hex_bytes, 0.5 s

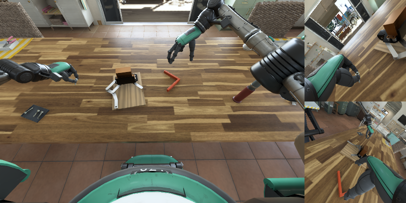R 147 318 461, -1 99 -11, -98 -3 -19, 96, tips 15 -10 124, 23 103 125, 7 104 125, -10 40 66, -21 39 60. L -411 391 395, -5 98 21, -18 20 -96, 0, tips 15 -37 124, 16 -58 126, 7 -45 63, -10 -43 56, -22 -42 51. Base. Head -1 49. Camera 507, 0 84 54, 100 0 0

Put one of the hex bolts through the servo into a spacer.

800800800800800800000800800800800800800800800800800800800800800800CB352071EAC1DCCA2AFF2800800800800800800800800800800800800800800800800800800800800
